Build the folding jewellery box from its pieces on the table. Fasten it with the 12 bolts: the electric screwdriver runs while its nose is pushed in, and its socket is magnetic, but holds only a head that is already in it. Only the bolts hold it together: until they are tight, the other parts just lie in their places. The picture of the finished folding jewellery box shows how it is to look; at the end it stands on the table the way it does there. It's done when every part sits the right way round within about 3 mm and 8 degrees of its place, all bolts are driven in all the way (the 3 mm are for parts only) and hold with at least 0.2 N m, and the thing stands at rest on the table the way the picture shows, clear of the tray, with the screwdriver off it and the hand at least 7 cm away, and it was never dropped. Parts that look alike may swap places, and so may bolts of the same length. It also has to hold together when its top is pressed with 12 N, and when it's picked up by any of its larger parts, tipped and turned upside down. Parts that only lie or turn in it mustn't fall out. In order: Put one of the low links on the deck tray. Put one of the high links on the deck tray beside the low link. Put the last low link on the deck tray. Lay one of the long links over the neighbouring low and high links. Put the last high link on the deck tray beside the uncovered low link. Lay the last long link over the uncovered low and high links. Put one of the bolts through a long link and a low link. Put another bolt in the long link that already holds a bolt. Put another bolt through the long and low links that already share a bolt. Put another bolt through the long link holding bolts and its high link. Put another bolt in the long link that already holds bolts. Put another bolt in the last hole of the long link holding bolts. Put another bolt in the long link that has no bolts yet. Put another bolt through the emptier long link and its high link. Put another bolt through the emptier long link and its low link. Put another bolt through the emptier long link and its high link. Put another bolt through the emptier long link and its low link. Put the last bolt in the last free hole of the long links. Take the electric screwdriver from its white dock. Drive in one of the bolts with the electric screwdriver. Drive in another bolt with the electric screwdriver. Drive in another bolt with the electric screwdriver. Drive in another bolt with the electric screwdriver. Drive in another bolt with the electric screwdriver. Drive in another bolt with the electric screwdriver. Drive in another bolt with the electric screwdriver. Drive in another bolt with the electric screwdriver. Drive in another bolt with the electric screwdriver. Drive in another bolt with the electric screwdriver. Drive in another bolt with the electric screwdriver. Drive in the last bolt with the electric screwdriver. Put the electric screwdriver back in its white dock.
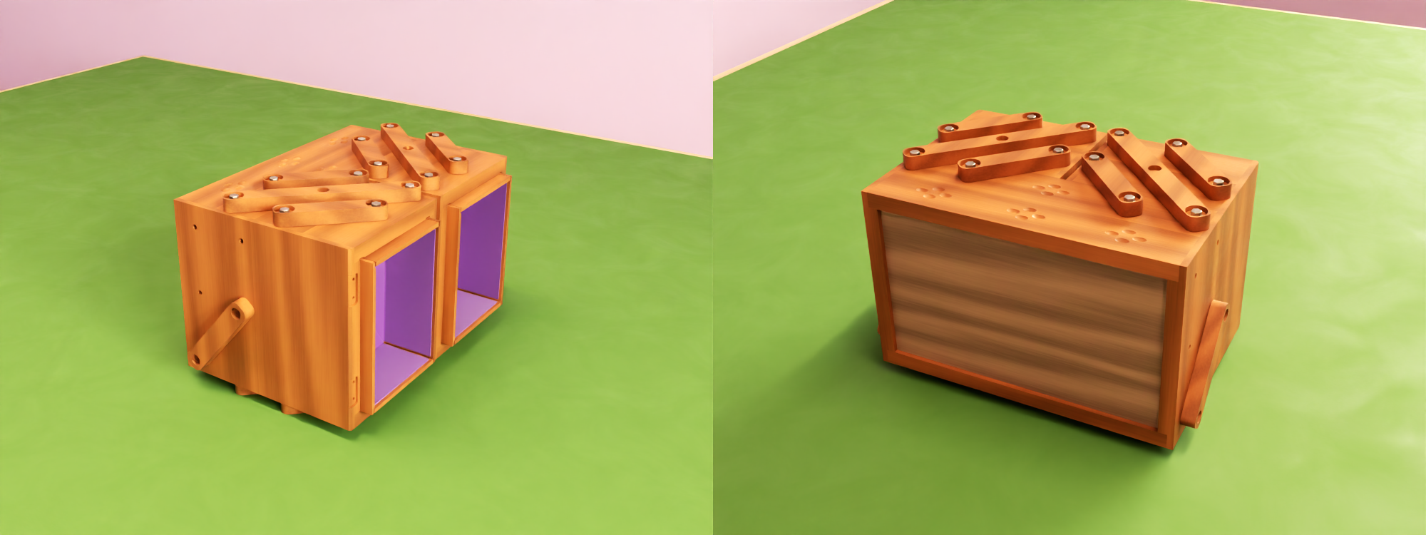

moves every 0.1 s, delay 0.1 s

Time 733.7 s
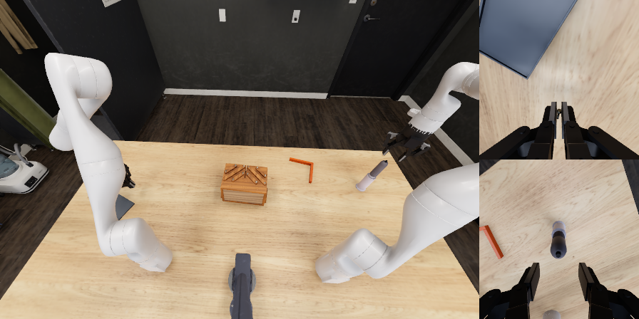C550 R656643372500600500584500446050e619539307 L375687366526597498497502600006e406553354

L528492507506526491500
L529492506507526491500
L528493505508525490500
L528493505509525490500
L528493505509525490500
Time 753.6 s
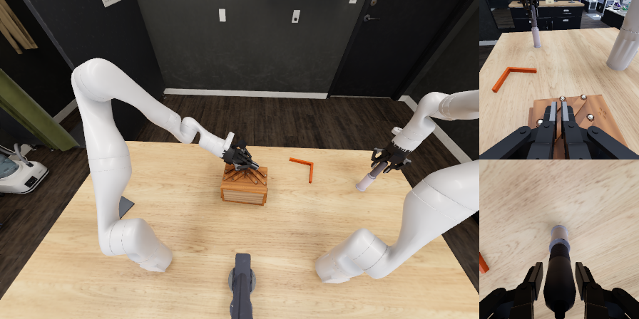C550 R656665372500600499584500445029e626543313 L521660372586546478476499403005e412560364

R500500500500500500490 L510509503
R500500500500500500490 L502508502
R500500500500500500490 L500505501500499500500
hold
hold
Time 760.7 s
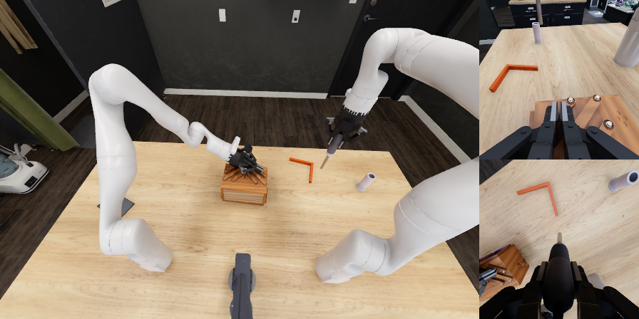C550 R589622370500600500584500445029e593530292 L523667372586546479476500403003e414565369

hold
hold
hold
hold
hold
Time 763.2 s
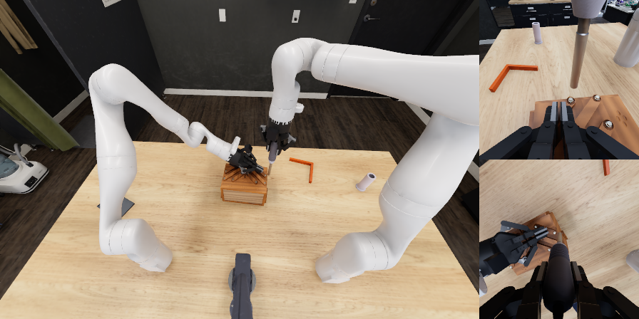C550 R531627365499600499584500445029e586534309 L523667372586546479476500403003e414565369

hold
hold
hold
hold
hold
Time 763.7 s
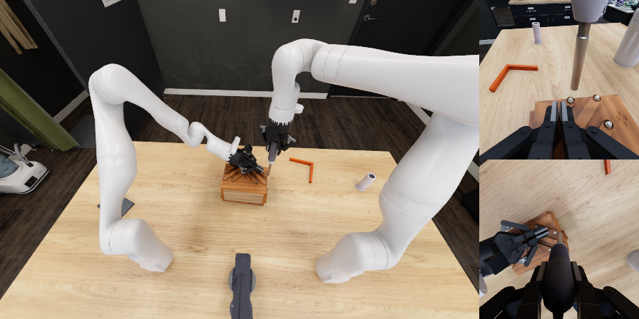C550 R531627365499600499584501445029e586533309 L523667372586546479476500403003e414565369

hold
hold
hold
hold
hold
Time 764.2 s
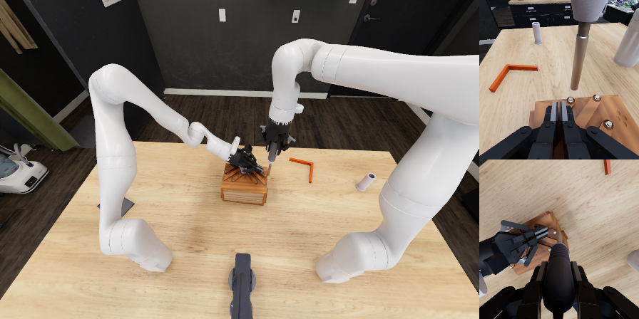C550 R531627365499600499584501445029e586533309 L523667372586546479476500403003e413565369

hold
hold
hold
hold
hold
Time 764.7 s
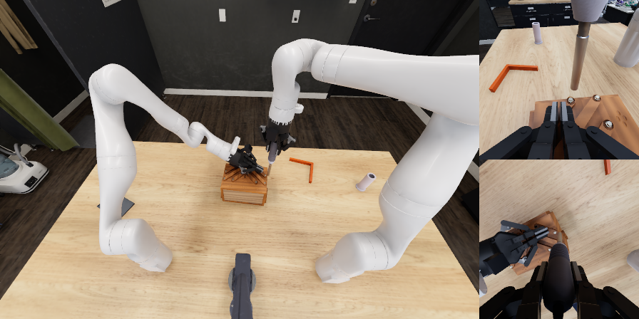C550 R531627365499600499584501445029e586533309 L523667372586546479476500403003e413565369

hold
hold
hold
hold
hold
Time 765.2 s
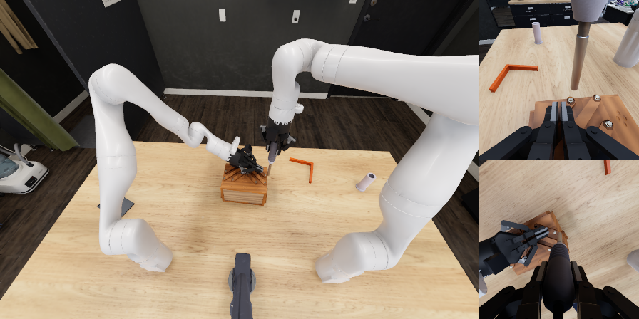C550 R531627365499600499584501445029e586533309 L523667372586546479476500403003e413565369

hold
hold
hold
hold
hold
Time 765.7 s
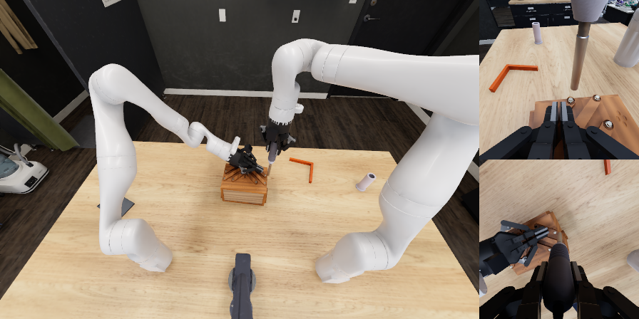C550 R531627365499600499584501445029e586533309 L523667372586546479476500403003e413565369

hold
hold
hold
hold
hold
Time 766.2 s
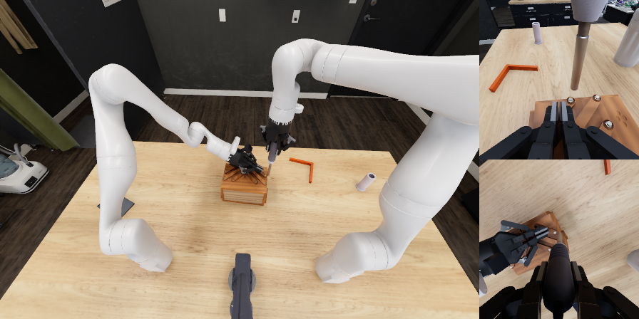C550 R531627365499600499584501445029e586533309 L523667372586546479476500403003e413565369

hold
hold
hold
hold
hold
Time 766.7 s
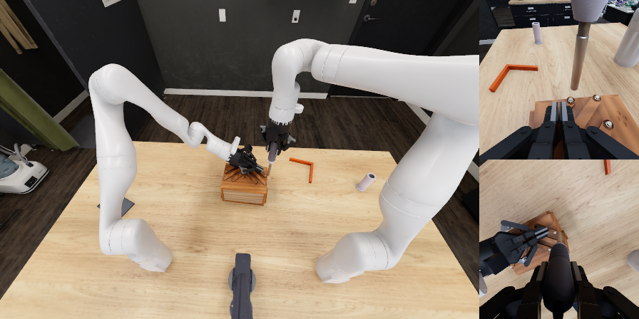C550 R531627365499600499584501445029e586533309 L523667372586546479476500403003e413565369

hold
hold
hold
hold
hold
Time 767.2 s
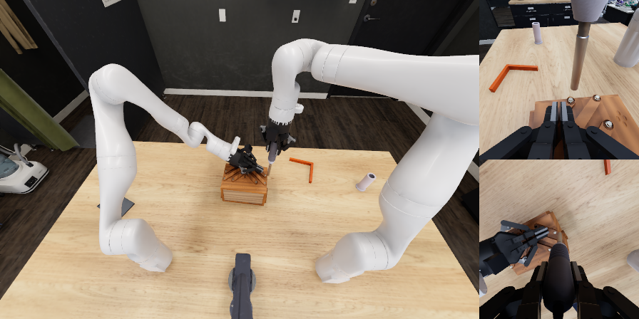C550 R531627365499600499584501445029e586533309 L523667372586546479476500403003e413565369

hold
hold
hold
hold
hold
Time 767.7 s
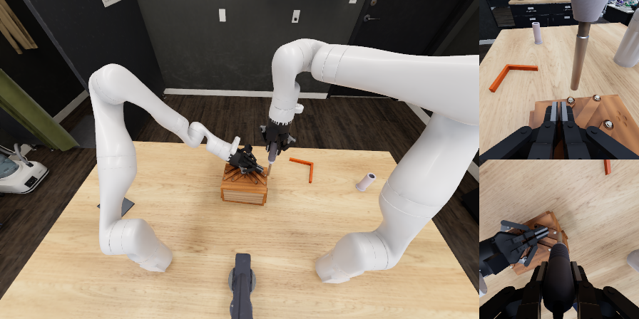C550 R531627365499600499584501445029e586533309 L523667372586546479476500403003e413565369

hold
hold
hold
hold
hold
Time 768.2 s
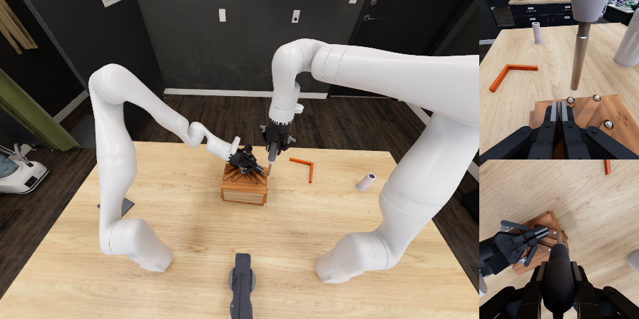C550 R531627365499600499584501445029e586533309 L523667372586546479476500403003e413565369

hold
hold
hold
hold
hold
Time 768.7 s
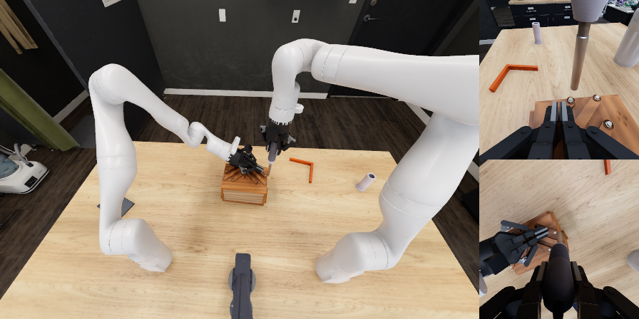C550 R531627365499600499584501445029e586533309 L523667372586546479476500403003e413565369

hold
hold
hold
hold
hold
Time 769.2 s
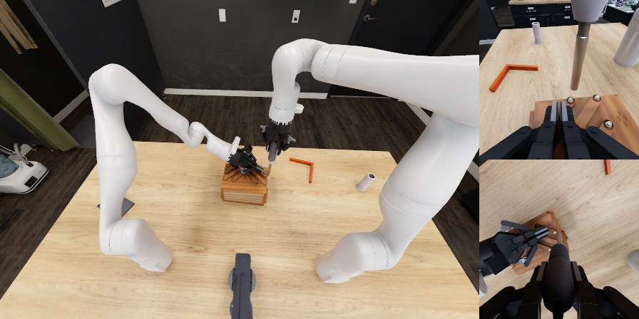C550 R531627365499600499584501445029e586533309 L523667372586546479476500403003e413565369

hold
hold
hold
hold
hold
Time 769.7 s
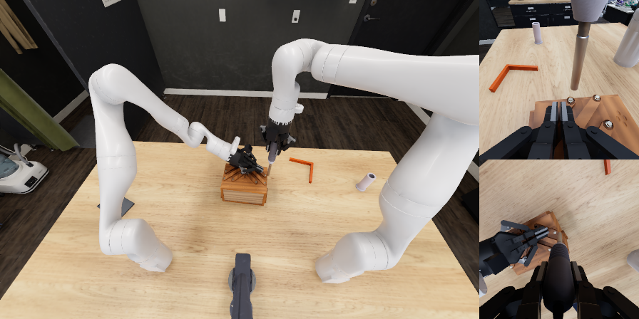C550 R531627365499600499584501445029e586533309 L523667372586546479476500403003e413565369

hold
hold
hold
hold
hold
hold
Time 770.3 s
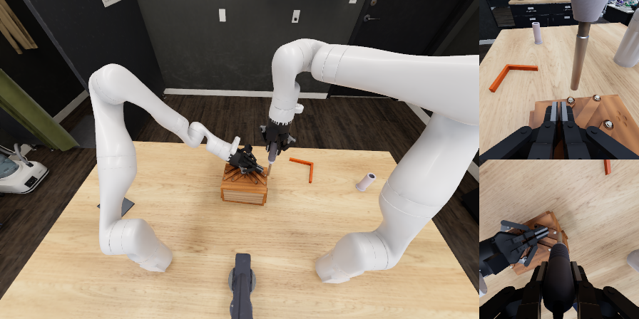C550 R531627365499600499584501445029e586533309 L523667372586546479476500403003e413565369

hold
hold
hold
hold
hold
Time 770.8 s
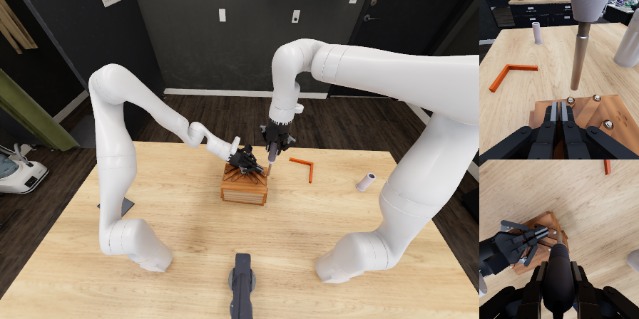C550 R531627365499600499584501445029e586533309 L523667372586546479476500403003e413565369

hold
hold
hold
hold
hold
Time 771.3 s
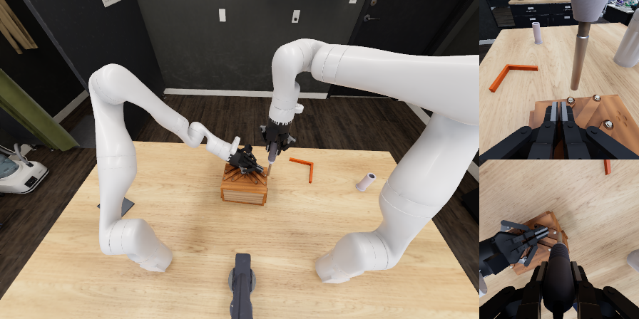C550 R531627365499600499584501445029e586533309 L523667372586546479476500403003e413565369

hold
hold
hold
hold
hold
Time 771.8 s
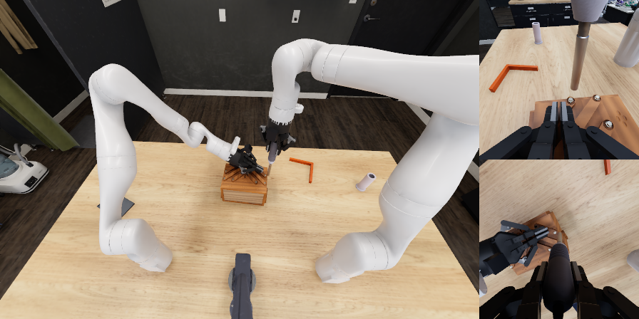C550 R531627365499600499584501445029e586533309 L523667372586546479476500403003e413565369

hold
hold
hold
hold
hold
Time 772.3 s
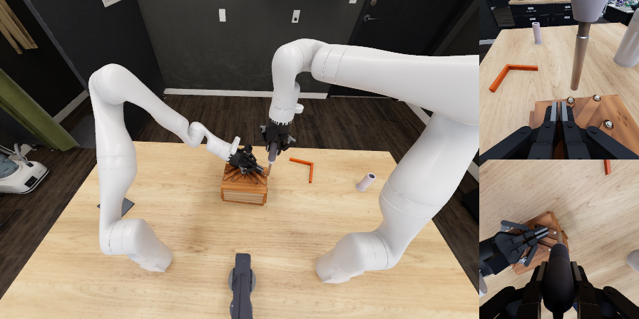C550 R531627365499600499584501445029e586533309 L523667372586546479476500403003e413565369

hold
hold
hold
hold
hold
hold
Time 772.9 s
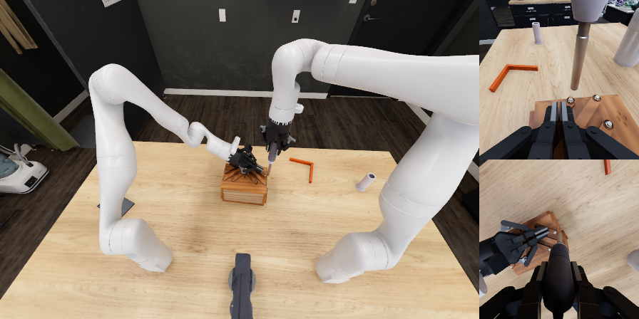C550 R531627365499600499584501445029e586533309 L523667372586546479476500403003e413565369

hold
hold
hold
hold
hold
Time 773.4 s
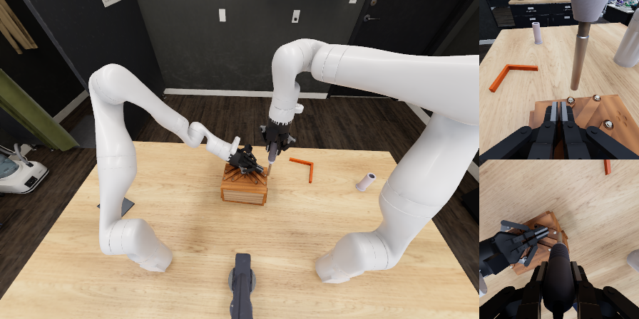C550 R531627365499600499584501445029e586533309 L523667372586546479476500403003e413565369

hold
hold
hold
hold
hold
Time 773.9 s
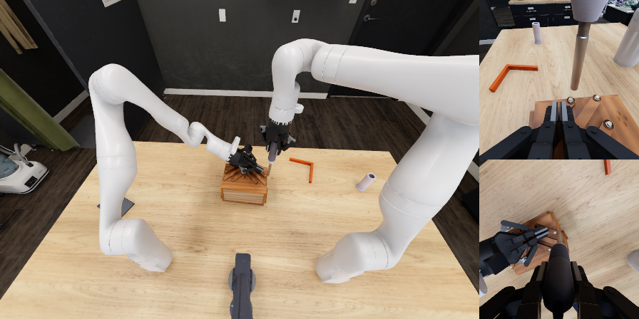C550 R531627365499600499584501445029e586533309 L523667372586546479476500403003e413565369

hold
hold
hold
hold
hold
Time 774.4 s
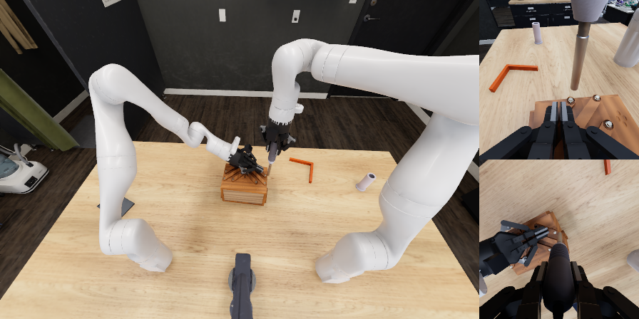C550 R531627365499600499584501445029e586533309 L523667372586546479476500403003e413565369

hold
hold
hold
hold
hold
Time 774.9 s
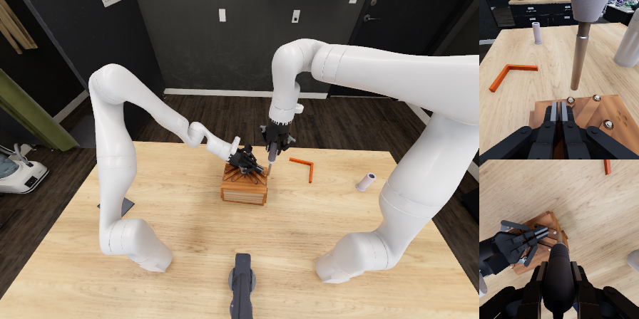C550 R531627365499600499584501445029e586533309 L523667372586546479476500403003e413565369

hold
hold
hold
hold
hold
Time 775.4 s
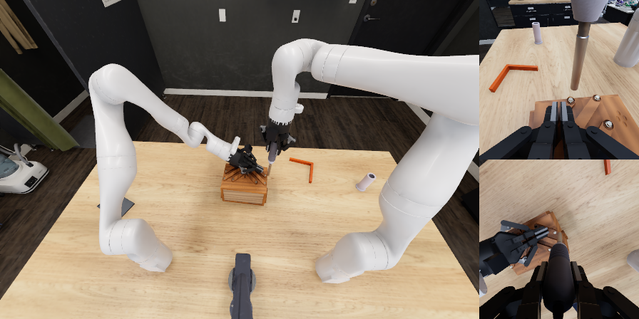C550 R531627365499600499584501445029e586533309 L523667372586546479476500403003e413565369

hold
hold
hold
hold
hold
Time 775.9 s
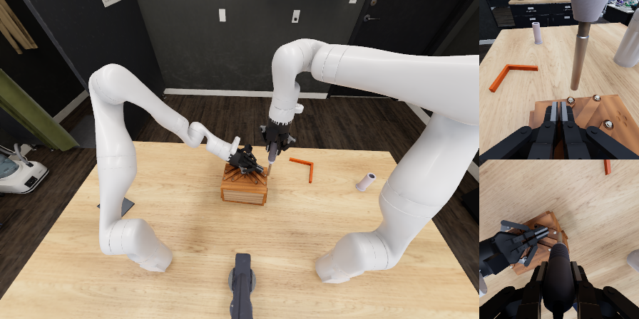C550 R531627365499600499584501445029e586533309 L523667372586546479476500403003e413565369

hold
hold
hold
hold
hold
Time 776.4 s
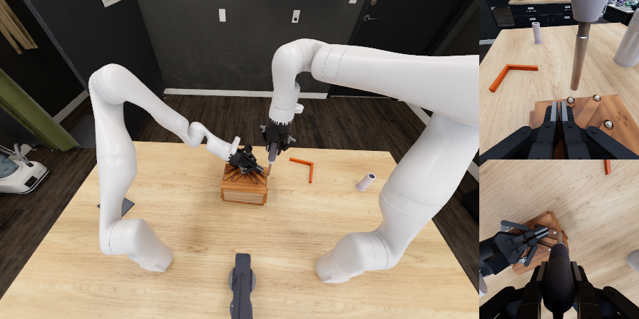C550 R531627365499600499584501445029e586533309 L523667372586546479476500403003e413565369

hold
hold
hold
hold
hold
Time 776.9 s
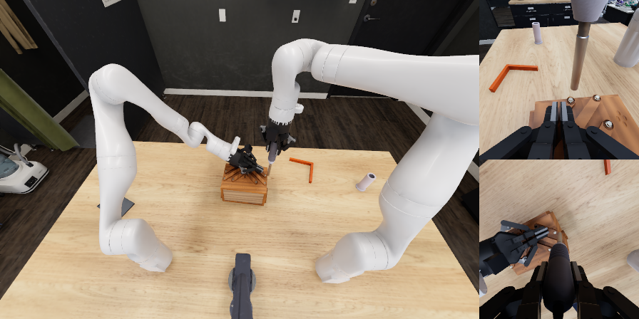C550 R531627365499600499584501445029e586533309 L523667372586546479476500403003e413565369

hold
hold
hold
hold
hold
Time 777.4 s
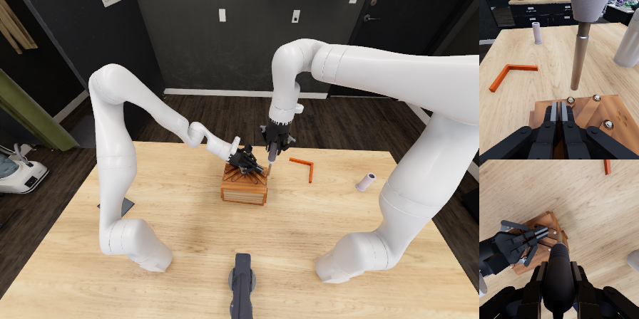C550 R531627365499600499584501445029e586533309 L523667372586546479476500403003e413565369

hold
hold
hold
hold
hold
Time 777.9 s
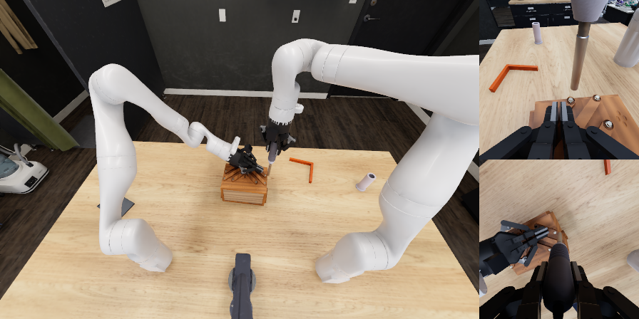C550 R531627365499600499584501445029e586533309 L523667372586546479476500403003e413565369

hold
hold
hold
R499499501
R497500502
R495501503
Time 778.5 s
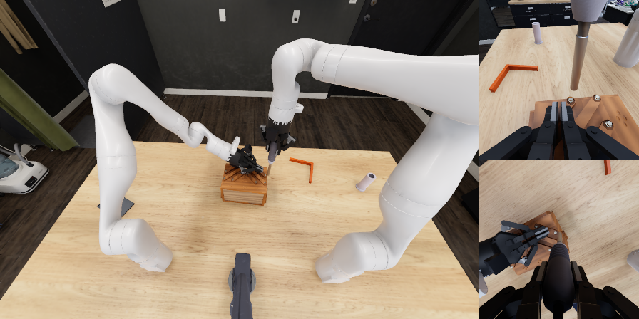C550 R531627365499600499584501445029e586534310 L523667372586546479476500403003e414565369

R495502504
R495502505
R496503504
R498503502
R499503501
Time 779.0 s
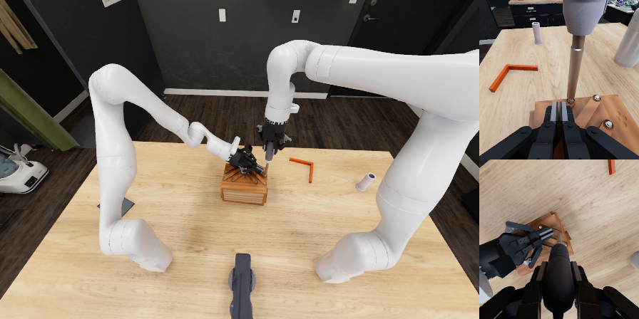C550 R529629367499600499584500445029e585535313 L523667372586546479476500403003e414565369

R499503500
R500503500
R500503500
R500504501
R500505500
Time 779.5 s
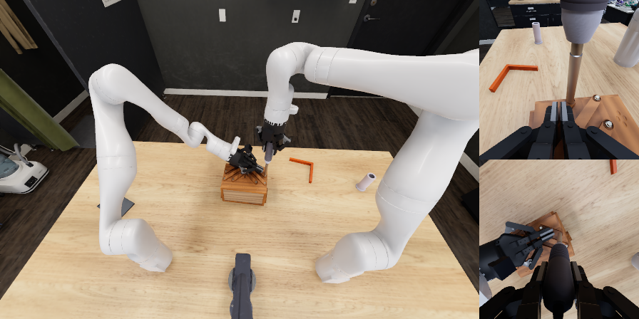C550 R528630367499600499584500445029e585535314 L523667372586546479476500403003e414565369

R500505500
R500505499
R500505499
R500505498
hold
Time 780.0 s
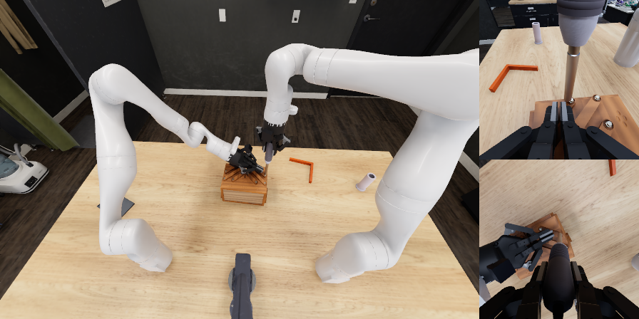C550 R529630367500600500584500445029e584535314 L523667372586546479476500403003e414565369

R499505498
hold
hold
R499505499
hold
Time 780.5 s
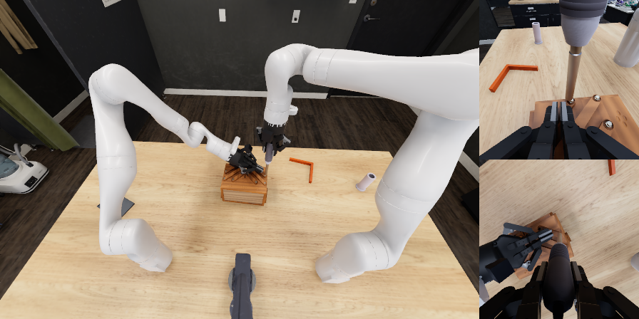C550 R529630367500600500584500445029e584535314 L523667372586546479476500403003e414565369

hold
R498506500
hold
hold
hold
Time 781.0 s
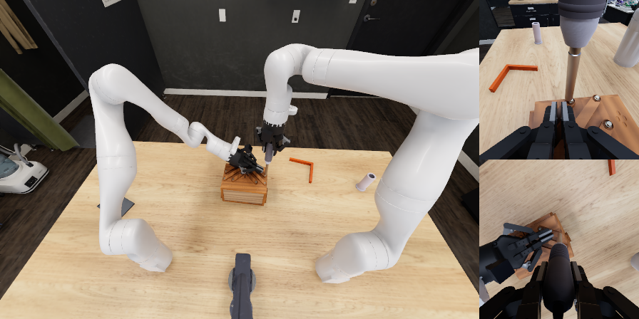C550 R528630367500600500584499445029e584535314 L523667372586546479476500403005e414565369

hold
hold
R499506498
hold
hold
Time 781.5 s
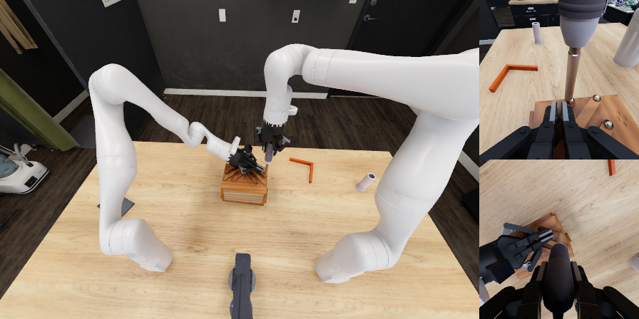C550 R528630367501600500584499445029e584535314 L523667372586546479476500403005e414565369

hold
hold
hold
hold
hold
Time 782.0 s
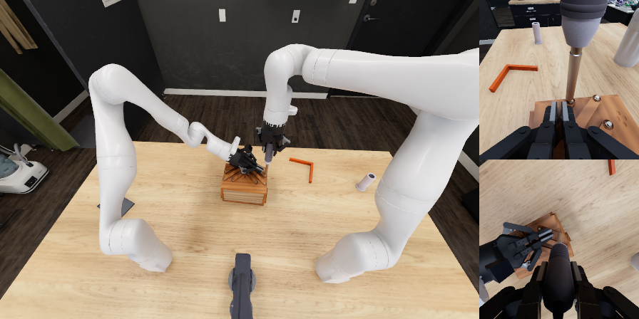C550 R528630367500600500584499445029e584535314 L523667372586546479476500403005e414565369

hold
R499503500
R498500500
R499497500
R498496500
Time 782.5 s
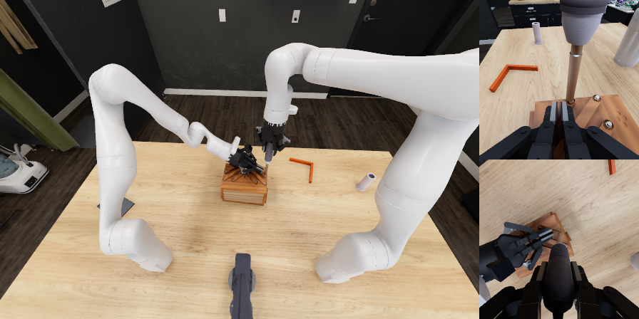C550 R528629367500600499584500445029e584535314 L523667372586546479476500403005e414565369

R499496501
hold
hold
hold
hold
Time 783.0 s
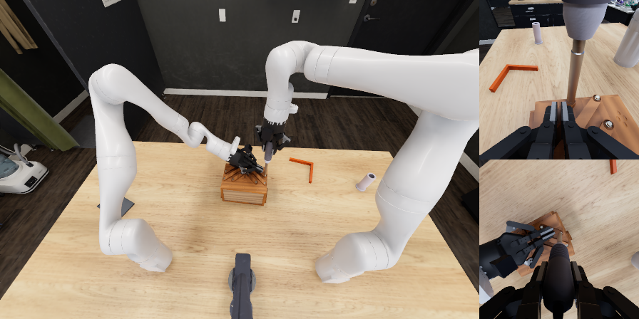C550 R528629367499600499584501445029e585535313 L523667372586546479476500403005e413565369

hold
hold
hold
hold
hold
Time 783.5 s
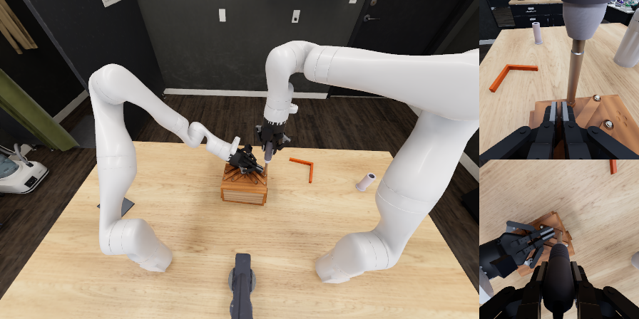C550 R528629367499600499584501445029e585535313 L523667372586546479476500403004e413565369

hold
hold
hold
hold
hold
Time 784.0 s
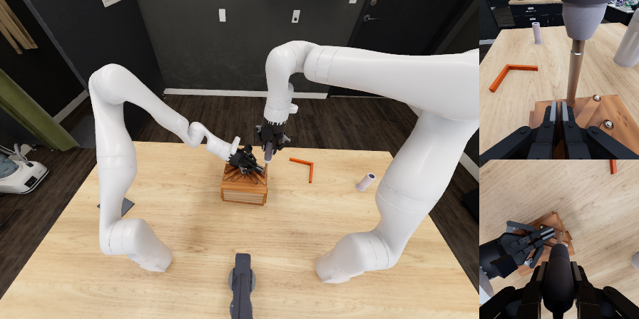C550 R528629367499600499584501445029e585535313 L523667372586546479476500403004e413565369

hold
hold
hold
hold
hold
